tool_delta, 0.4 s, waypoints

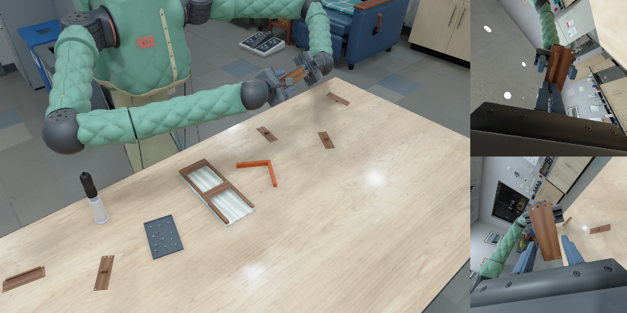R 153 581 1055, 57 24 79, 47 69 -55, 50. L 185 558 1068, -57 -25 -78, 46 69 -56, 5. Base. Camera 1693, -2 65 76, 100 2 0

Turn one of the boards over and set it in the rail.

R500500500500500500485 L500499500500500500495 B500500500
